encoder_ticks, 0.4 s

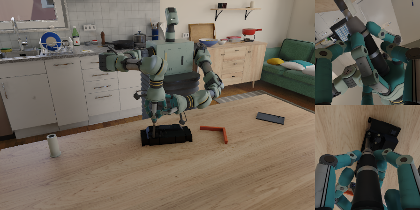R joints 103 49 -97 87 -121 117 27, 530 -339 154, -4 -2 -100, -87 49 2, 23, tips 0 -20 145, 18 11 145, -16 9 144. L joints 64 -11 -62 54 -67 49 6, 523 -333 190, -10 -99 -5, 99 -10 -3, 53, tips 0 35 147, 29 -17 147, -29 -17 146. Torso joints 257. Base. Camera 1375 -708 625, -83 38 -41, 42 91 -1
3218,2611,939,3037,670,3380,2359,23,0,-20,145,18,11,145,-16,9,144,2781,1919,1344,2661,1280,2600,2111,53,0,35,147,29,-17,147,-29,-17,146,257,0,0,2048

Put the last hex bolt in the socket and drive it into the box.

3221,2610,937,3038,668,3384,2358,9,0,1,133,-8,-7,127,8,-5,128,2781,1920,1344,2662,1280,2600,2112,54,0,35,147,29,-17,147,-31,-17,147,257,0,0,2048
